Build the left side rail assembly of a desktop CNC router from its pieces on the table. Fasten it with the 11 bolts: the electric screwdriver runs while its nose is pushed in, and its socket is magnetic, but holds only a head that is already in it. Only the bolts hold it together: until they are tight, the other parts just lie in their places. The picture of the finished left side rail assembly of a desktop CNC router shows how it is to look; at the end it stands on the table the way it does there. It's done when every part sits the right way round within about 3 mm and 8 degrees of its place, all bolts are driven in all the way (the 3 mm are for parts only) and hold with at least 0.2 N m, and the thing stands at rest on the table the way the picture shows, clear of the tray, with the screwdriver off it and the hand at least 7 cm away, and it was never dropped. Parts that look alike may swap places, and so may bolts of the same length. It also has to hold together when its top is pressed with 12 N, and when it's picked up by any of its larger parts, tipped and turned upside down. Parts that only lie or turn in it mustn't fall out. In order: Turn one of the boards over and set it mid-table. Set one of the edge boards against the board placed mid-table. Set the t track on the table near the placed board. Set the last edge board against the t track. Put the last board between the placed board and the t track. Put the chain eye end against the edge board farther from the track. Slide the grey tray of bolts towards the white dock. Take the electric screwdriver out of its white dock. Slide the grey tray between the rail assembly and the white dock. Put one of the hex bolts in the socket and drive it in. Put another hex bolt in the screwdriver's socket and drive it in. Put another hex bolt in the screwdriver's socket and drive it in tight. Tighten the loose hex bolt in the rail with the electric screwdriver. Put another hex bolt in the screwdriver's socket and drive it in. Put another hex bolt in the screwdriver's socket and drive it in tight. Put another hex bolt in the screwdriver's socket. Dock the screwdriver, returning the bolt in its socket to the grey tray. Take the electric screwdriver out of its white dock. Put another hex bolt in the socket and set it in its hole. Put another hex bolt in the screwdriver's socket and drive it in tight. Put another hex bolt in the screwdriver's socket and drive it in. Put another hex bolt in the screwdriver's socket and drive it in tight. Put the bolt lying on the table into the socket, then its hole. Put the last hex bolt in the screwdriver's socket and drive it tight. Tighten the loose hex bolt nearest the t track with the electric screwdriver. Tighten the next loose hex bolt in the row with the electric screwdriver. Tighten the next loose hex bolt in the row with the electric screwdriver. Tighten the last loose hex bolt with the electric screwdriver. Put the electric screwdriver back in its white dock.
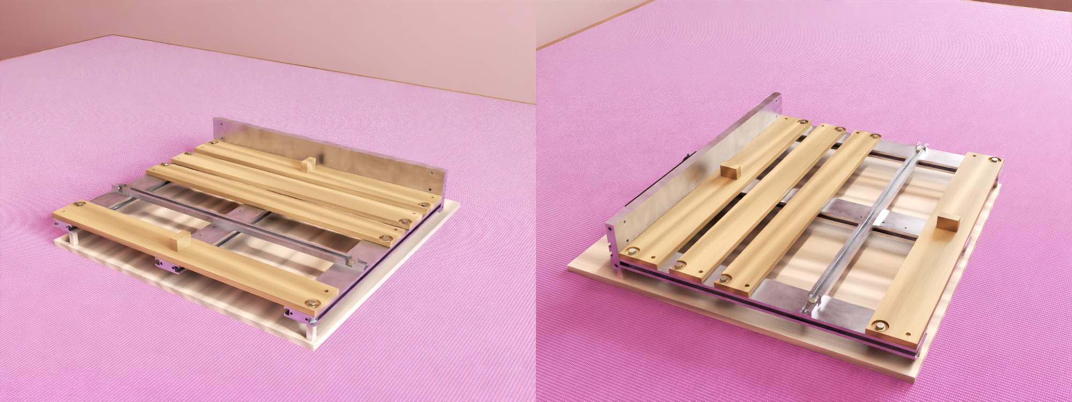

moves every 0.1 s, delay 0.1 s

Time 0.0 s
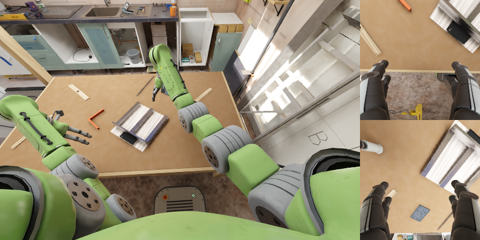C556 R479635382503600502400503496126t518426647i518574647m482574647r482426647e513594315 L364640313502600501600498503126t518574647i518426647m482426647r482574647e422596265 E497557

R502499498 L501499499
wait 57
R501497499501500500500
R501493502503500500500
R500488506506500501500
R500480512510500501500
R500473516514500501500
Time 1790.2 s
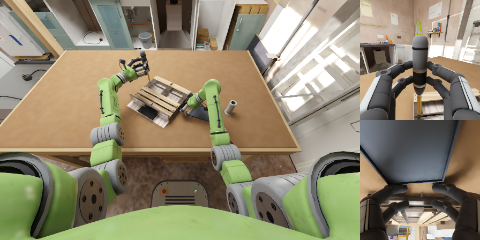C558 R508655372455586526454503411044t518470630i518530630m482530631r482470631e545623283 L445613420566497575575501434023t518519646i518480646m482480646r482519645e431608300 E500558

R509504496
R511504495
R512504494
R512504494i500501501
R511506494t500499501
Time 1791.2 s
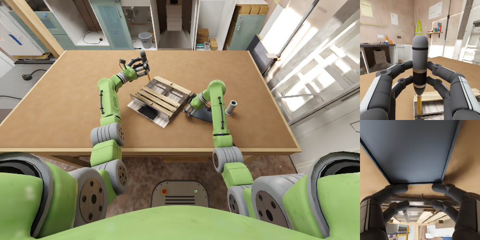C558 R512654370455585526455503411043t518471631i518530631m482530631r482470631e547623281 L445614420566497575575501434023t518519646i518480646m482480646r482519645e432608299 E500558

Ri500501500
hold
Re501497497
Rt500498501 Le499499501
hold
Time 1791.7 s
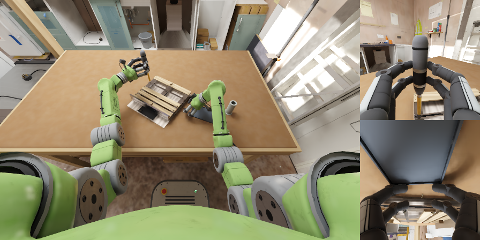C558 R512655370455585526455503411043t518471630i518530630m482530631r482470631e547623281 L445614420566497575575501434023t518519646i518480646m482480646r482519645e432608299 E500558

R506505497
R504503497t501497501
R503497498
R503492499499501500500
R501487499499501499500t500498500
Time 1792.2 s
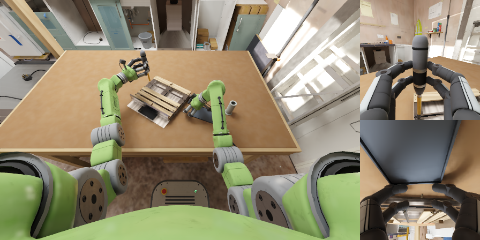C558 R512654370455586525455503411045t519469631i518530631m482530631r482470631e546623281 L445614420566497575575501434023t518519646i518480646m482480646r482519645e431609299 E500558

R498486499497502496500t500501499i500497500m500496500r500503500
R496491499494503490500t499504499i500495500m500495500r500505500
R495497500492503486500i500495500m500495500r500505500
R495501500490504483500t500504500i500495500m500496500r500505500
R495503499489504482500t500505500r500503500
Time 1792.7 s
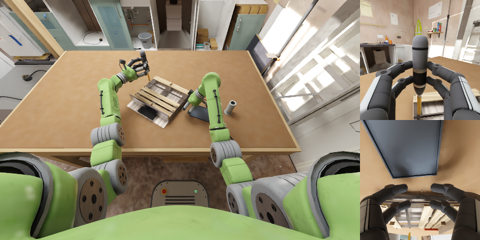C558 R511650370467593520452501413040t518471631i518527631m482526631r482474631e542617286 L445614420566497575575502434023t518519646i518480646m482480646r482519645e431609299 E500558

R495503498490504482500
R496503498492504483500t500502500
R497502498494503487500t500501499i500495499m500495499r500504499
R498501498496502491500t500504498i500491497m500491497r500509497
R500500499498501496500t500507496i500487494m500487494r500513494
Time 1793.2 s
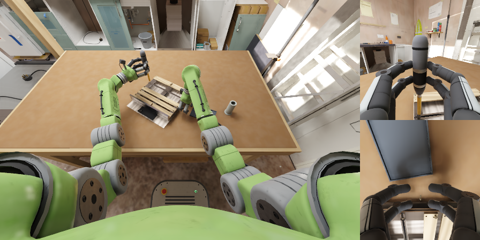C558 R510653369498600504446502416031t518476631i518523631m482523631r482478630e533607296 L445614420566497575575501434023t518519646i518480646m482480646r482519645e431609299 E500558

Rt500500501i500503501m500503501r500497501
Rt500498502
hold
hold
hold
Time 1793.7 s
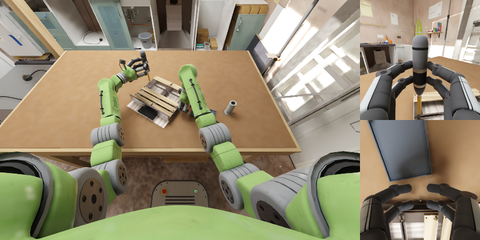C558 R509653369502600502445503416028t518477631i518521630m482521630r482479630e532606297 L445614420566497575575501434023t518519646i518480646m482480646r482519645e431609299 E500558

Rm500501500
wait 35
Rt500502500i500499500m500499500r500501500
R500500498t500506500i500493500m500493500r500507500
R500501498t500505500m500490500r500510500
Rt500504500i500495500m500495500r500505500
Rt500502500i500495500m500495500r500505500
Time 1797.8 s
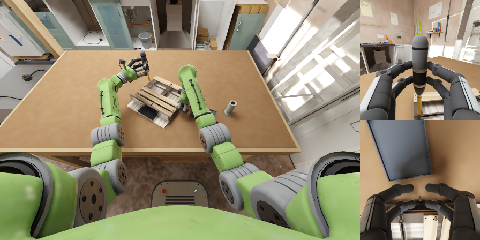C558 R509654369502600502445503416019t518482631i518517631m482516631r482484631e532606297 L445614420566497575575501434023t518519646i518480646m482480646r482519645e431609299 E500558

Rt500502500i500496500m500497500
Rt500503500
R501500499t500501500i500499500m500499500r500501500
R500501499t500502499i500496498m500496498r500504498
R500502499500499500500t500505497i500491496m500491496r500508496
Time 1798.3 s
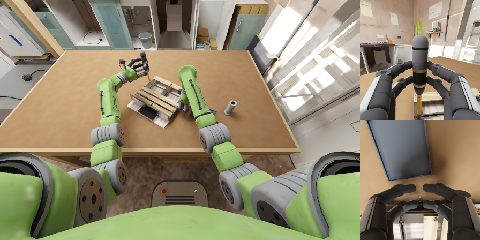C558 R509654369502600502445503416012t518485631i518513631m482513631r482487631e532606297 L445614420566497575575501434023t518519646i518480646m482480646r482519645e431609299 E500558

R501502499t500508495i500488493m500488493r500512493
R501502499t500501501i500503502m500503502r500497502
R501502499m500506503r500494503
R500503498500499500500
R500503499
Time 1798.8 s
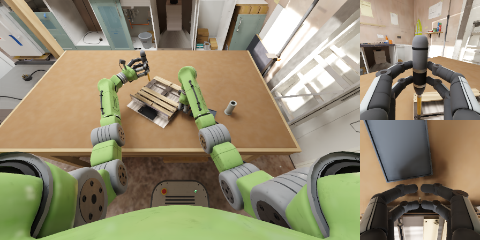C558 R509656369502600502446502416006t518488630i518511630m482511630r482489630e531607297 L445614420566497575575501434023t518519646i518480646m482480646r482519645e431609299 E500558

R501505499i500501500
R502506499
R501506499
R500505500
hold
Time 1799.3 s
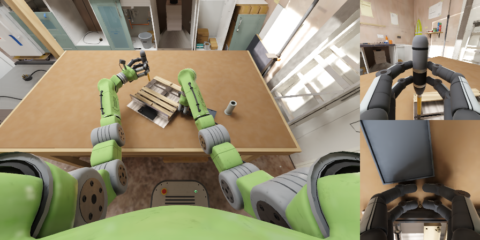C558 R509659369502600502447502415009t518488631i518512631m482512630r482488630e531609297 L445614420566497575575501434023t518519646i518480646m482480646r482519645e431609299 E500558

hold
Rm500501501
Rr500499501
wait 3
Rr500499502
hold
Rm500502502
Rr500498502
R501502498500500500500t500505500i500496500m500496501r500504501
R501501498i500495500m500495500r500505500
Rt500505500i500495500
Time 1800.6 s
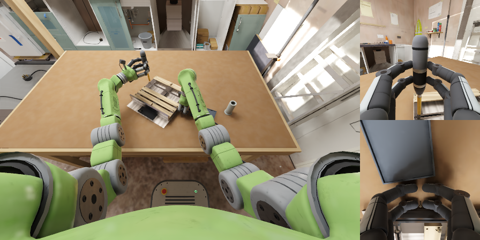C558 R509659370502600502447503415005t518490631i518511631m482511631r482489631e532609297 L445614420566497575575501434023t518519646i518480646m482480646r482519645e431609299 E500558

Rt500504500i500495500m500495500r500505500
Rt500500499i500499499m500499499r500501499
Rt500501499i500497498m500497499r500503499
hold
Rt500501499
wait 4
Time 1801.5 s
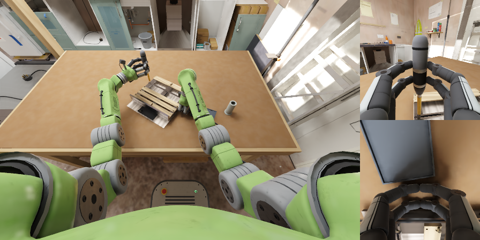C558 R509659370502600502447503415000t518493630i518506630m482507630r482493630e532609297 L445614420566497575575501434023t518519646i518480646m482480646r482519645e431609299 E500558

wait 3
Re500489500
Le500499502
hold
R501499499 Lr499459476
R501498499 Lr499459476
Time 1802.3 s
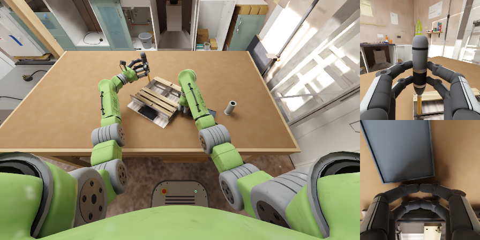C558 R509660370502600502447503415000t518493630i518506630m482507630r482493630e532608296 L445615420566497575575501434023t518519646i518480646m482480646r482519645e431609299 E500558

Lr499459476
Lr499459476
Lr499459476
Lr499459476
Lr499459476
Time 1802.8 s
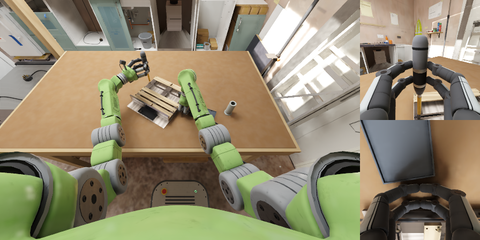C558 R509660370502600502447503415000t518493630i518506630m482507630r482493630e532608296 L445615420566497575575501434023t518519646i518480646m482480646r482519645e431609299 E500558

Lr499459476
Lr499459476
R501497499t500503499i500496498m500495497r500505497 Lr499459476
R500493499t500505497i500492495m500491494r500509494 Lr499459476
R500489499t500507495i500489493m500489492r500511492 Lr499459476
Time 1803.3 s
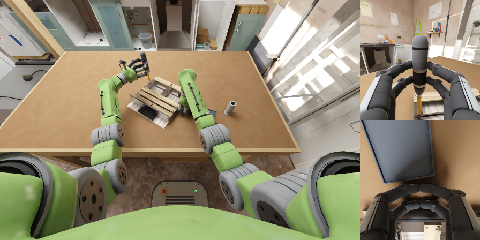C558 R509659370502600502447503415000t518494630i518506630m482507630r482494630e532607296 L445615420566497575575501434023t518519646i518480646m482480646r482519645e431609299 E500558

R501487498t500506496 Lr499459476
R501490498m500489493r500511493 Lr499459476
R501495498 Lr499459476
Lm499544473r499459476
Lm499544473r499459476
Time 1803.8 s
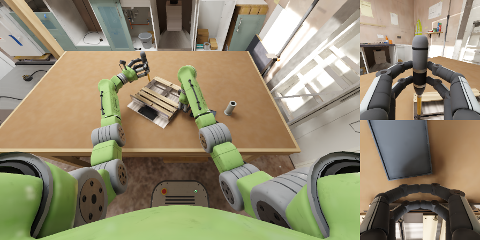C558 R509655369502600502447503415000t518494629i518505629m482507630r482494630e531605297 L445615420566497575575501434023t518519646i518480646m482480646r482519645e431609299 E500558

Lr499459476
R501499499 Lr499459476
Lr499459476
Lr499459476
Lr499459476
Lr499459476
Lr499459476
Lr499459476
Lm499544473r499459476
Lm499544473r499459476
Lm499544473r499459476
Lm499544473r499459476
Lm499544473r499459476
Lm499544473r499459476
Lm499544473r499459476
Lm499544473r499459476
Lm499544473r499459476
Lm499544473r499459476
Li499544472m499544472r499459476
Li499544472m499544472r499459476
Lm499544473r499459476
Li499544473m499544473r499459476
Li499544473m499544473r499459476
Lm499544473r499459476
Lm499544473r499459476
Lm499544473r499459476
Lm499544473r499459476
Lm499544473r499459476
Lm499544473r499459476
Li499544472m499544472r499459476
Li499544472m499544472r499459476
Li499544473m499544473r499459476
Li499544473m499544473r499459476
Li499544473m499544473r499459476
Lm499544473r499459476
Lm499544473r499459476
Lt501470484i499544472m499544472r499459476
Li499544472m499544472r499459476
Li499544473m499544473r499459476
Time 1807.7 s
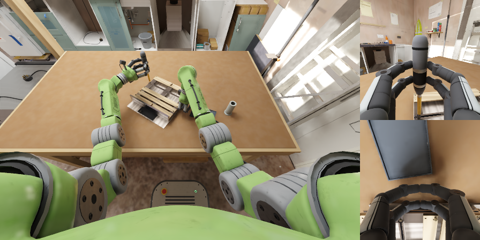C558 R509655369502600502447503415000t518494629i518505629m482507630r482494630e531605297 L445615420566497575575501434023t519519646i518480646m482480646r482520645e431609299 E500558

Li499544473m499544473r499459476
Lm499544473r499459476
Li499544472m499544472
Li499544472m499544472
Lm499544473r499459476
Lm499544473r499459476
Lm499544473r499459476
Lm499544473r499459476
Lm499544473r499459476
Lm499544473r499459476
Lm499544473r499459476
Lm499544473r499459476
Lr499459476
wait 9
R502496499501500501500 L505496497
R503492500502500503500 L511492494
R506486500504500507500 L521487488500501500500
R510480500507500513500 L531481482500502500500
R515478499510499518500 L538478478
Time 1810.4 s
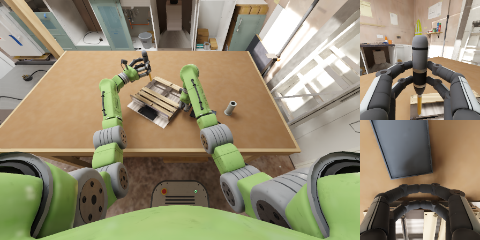C558 R510652370497600505447503415000t518494629i518505629m482507630r482494630e534606295 L449612417566497575575501434023t519519646i518480646m482480646r482520645e434611296 E500558

R518477499513499522500 L542476476501502500500t500470485
R518478499514500524500 L542477476501503500500
R517480500514500525500 L541478477
R517480500514499525500 L542478477500502500500
R518479500514499524500 L543477475500503500500
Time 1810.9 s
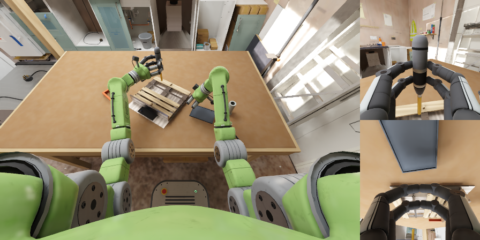C558 R517639371459587527446501416000t518494629i518505629m482507630r482494630e546614283 L470601406568497573573502432023t519519646i518480646m482480646r482520645e443614285 E500558

R519479500514500524500 L544477476
R519479501515500525500 L545477478501502500500
R518479502515500525500 L543477478501503500500
R517479502515500525500 L539478477500503499500
R515479502515499525500 L539477477500503499500
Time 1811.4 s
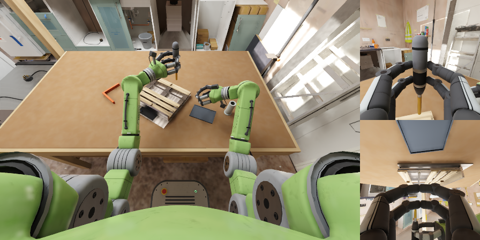C558 R526626372427550546447500415000t518494629i518505629m482507630r482494630e555621274 L494589393571498570570502429023t519519646i518480646m482480646r482520645e450614277 E500558

R515480502515499525500 L540475477
R514482502514500524500 L541475477501502500500
R513484502512500522500 L541476476501503500500
R510488501510500517500 L540476475500503500500
R506492501507500511500 L539477475500502500500
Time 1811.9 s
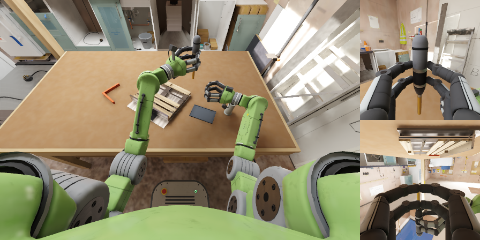C558 R534614373415502552448500415000t518494629i518505629m482507630r482494630e559626271 L516577381574497567568502426023t519519646i518480646m482480646r482520645e456610272 E500558

R503496500503500506500 L534481478500502500500e511496499
L528487482
L518493488e507503502
Re500498500 L509498493
L502500497500501500500e502504503
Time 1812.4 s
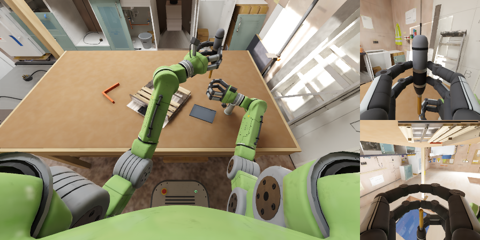C558 R536610374415490552448499415000t518494629i518505629m482507630r482494630e559627272 L533568371575498566566501425023t519519646i518480646m482480646r482520645e461607270 E500558

R499498499e500496500 L500498498t499470484
Le501503503
hold
hold
hold
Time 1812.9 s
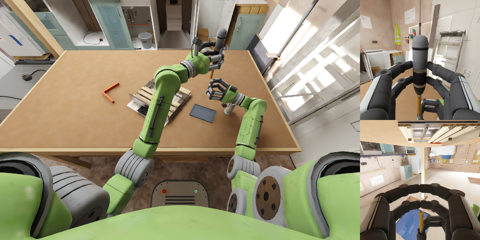C558 R536610374415490552448499415000t518494629i518505629m482507630r482494630e560627271 L534568371576498565565501424023t518519646i518480646m482480646r482519645e461608271 E500558

hold
hold
hold
hold
R499499499
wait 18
L499499499
L500503499
L501506499
L501507499
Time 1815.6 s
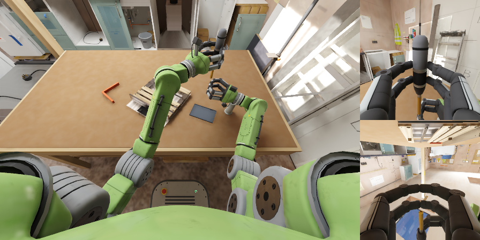C558 R536610374415490552448499415000t518494629i518505629m482507630r482494630e560627272 L534568371576498565565501424023t518519646i518480646m482480646r482519645e461608271 E500558

L501506499
L500506498
L500505498
L499505499
L499505499
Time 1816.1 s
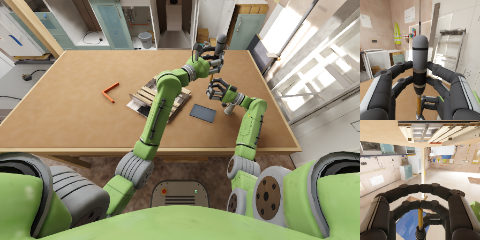C558 R536610374415490552448499415000t518494629i518505629m482507630r482494630e560627271 L535572371576498565565501424023t518519646i518480646m482480646r482519645e461610270 E500558

L499506499
L499507499
L499506499
hold
hold
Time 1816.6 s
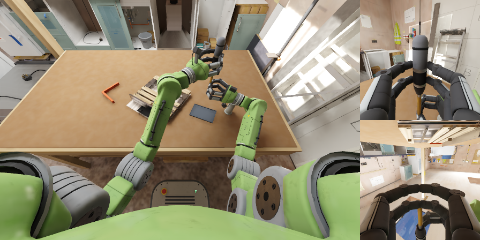C558 R536610374415490552448499415000t518494629i518505629m482507630r482494630e559627271 L535575371576497565565501424023t518519646i518480646m482480646r482520645e461611269 E500558

hold
hold
L499504498
hold
L500502498
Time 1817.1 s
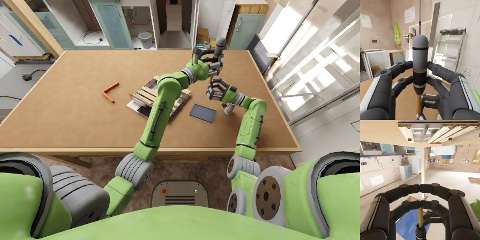C558 R536610374415490552448499415000t518494629i518505629m482507630r482494630e559627271 L535575371576497565565501424023t518519646i518480646m482480646r482519645e461611269 E500558

L501502499
hold
hold
hold
L499502500
L499500500
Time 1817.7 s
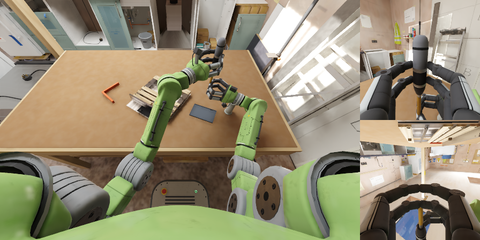C558 R536610374415490552448499415000t518494629i518505629m482507630r482494630e559627271 L535575371576497565565502424023t518519646i518480646m482480646r482519645e461611269 E500558

L499499499
L499498498
hold
L499499499
hold
hold
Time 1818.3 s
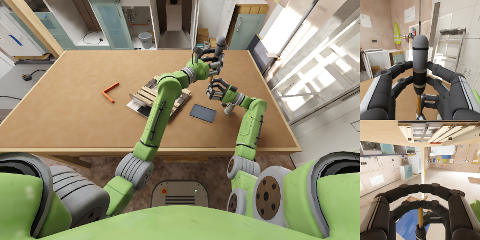C558 R536610374415490552448499415000t518494629i518505629m482507630r482494630e560627271 L535574371576498565565502424023t518519646i518480646m482480646r482519645e461610269 E500558

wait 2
Rt500505497i500492495m500490494r500510494
Rt500504498i500494496m500492495r500508495 Lr499459476
R499499499t500503498i500495497m500493496r500507496 Lt501470485m499544473r499459476
R499501499t500502499i500496498m500494497r500506497 Lm499544473r499459476
R499503499i500496498m500495497r500505497 Lm499544473r499459476
R499507499t500502499i500497498r500504497 Lm499544473r499459476
R498510499t500502499i500497498m500496497 Lm499544473r499459476
R498513498m500496498r500504498 Lr499459476
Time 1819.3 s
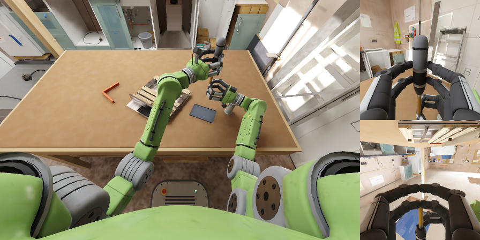C558 R536611374415490552448499415000t518494630i518506629m482507630r482494630e559627271 L535575371576498565565502424023t519519646i518480646m482480646r482519645e461611269 E500558

R499513498 Lt500470484
R499509499i500497499
hold
hold
hold
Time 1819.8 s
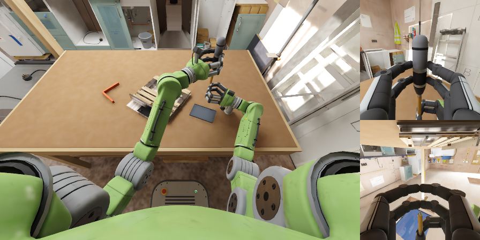C558 R535617374415490552448499415000t518494630i518506630m482506630r482495630e559628271 L535574371576498565565501424023t519519646i518480646m482480646r482520645e461611269 E500558

Rt500502499
hold
hold
hold
hold
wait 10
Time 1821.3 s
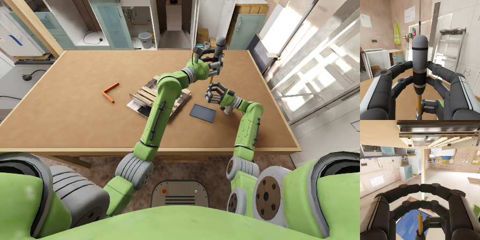C558 R535617374415490552448499415000t518494630i518506630m482506630r482495630e559628271 L535574371576498565565501424023t519519646i518480646m482480646r482520645e461611269 E500558

hold
hold
hold
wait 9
R502499497 L497501500
R505499495 L494505503
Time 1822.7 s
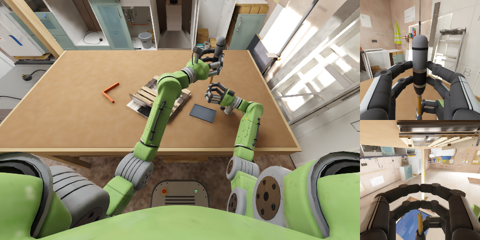C558 R535617374415490552448499415000t518494630i518506630m482506630r482495630e559628271 L535575371576498565565501424023t519519646i518480646m482480646r482520645e461611269 E500558

R508500493499500500500 L488512507
R509500491497500499500 L481520512
R503501489490498497500t500500499i500499499m500499499r500501499 L476527518501501500500
R490502487480497495500t500492501i500507500m500507500r500493500 L474529521
R475504487472497493500t500485502i500516501m500516501r500484501 L473531523
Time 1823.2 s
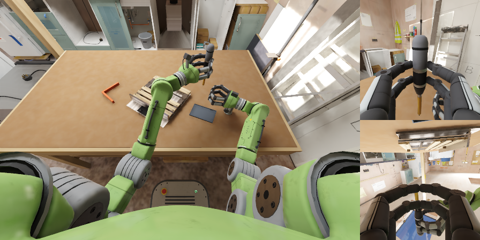C558 R538618370414498552449491415000t518493630i518506630m482506630r482494630e560628269 L526585378577497564564502423023t519519646i518480646m482480646r482520645e458614270 E500558

R463507487465498491500t500483501i500518501m500518501r500481501 L473533524500501500500
R459509488462500489500 L474533523
R462511489461503487500 L475532522
R470516490462506486500 L479529518500500500500
R480523492463508486500 L484525512
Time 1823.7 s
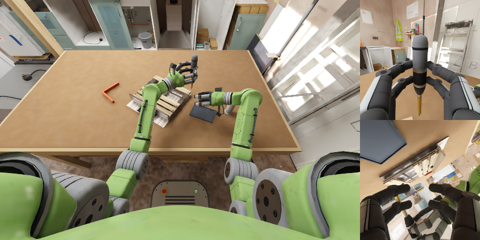C558 R520625364419545538441449437034t518475631i518525631m482524630r482475630e555622268 L513603391577497563563502423023t519519646i518480646m482480646r482520645e455620276 E500558

R494527493464511484500 L490520506
R508526495465514482500 L496513502r500458475
R520522499467516481500 L500506500
R529517504469517479500
R534512507472519477500 L500499499
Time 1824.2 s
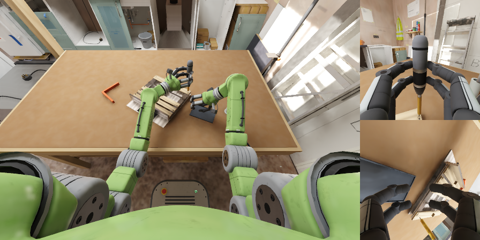C558 R523641361446584512416447491035t518475631i518525631m482525630r482475630e551611278 L510611394577497563563502423023t519519646i518480646m482480646r482520645e454622278 E500558

R537510508475521476500
R534509508479519477500 L499498499501501500500
R529509507483516480500 L500498498
R520508504489512485500
R511507501495507492500
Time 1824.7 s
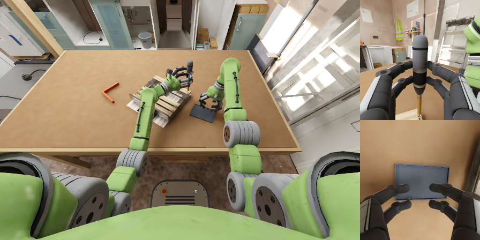C558 R543647364482597485407488536035t518475631i518525631m482525630r482475630e551596295 L510611394578497563563502422023t519519646i518480646m482480646r482520645e454622278 E500558

R505504499499502496500
hold
hold
hold
hold
hold
